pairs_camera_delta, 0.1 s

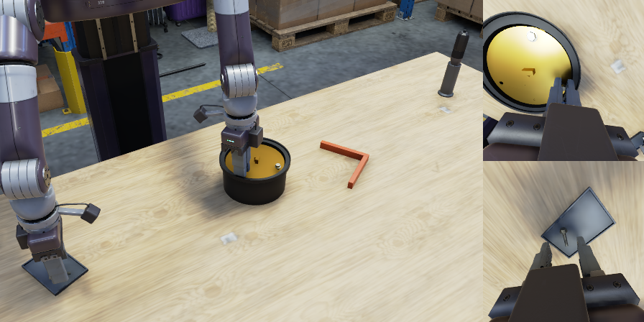R -353 202 903, 0 78 63, -31 -60 74, 46. L 0 16 1057, 2 79 62, -42 57 -71, 9. Base. Camera 1517, 0 -79 -62

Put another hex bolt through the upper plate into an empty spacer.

L: position x=+0 y=+0 z=+0 rotation rx=+0.3 ry=+0.0 rz=+0.0 grip=+14 | base forward=+0 left=+0 turn_left=+0.0
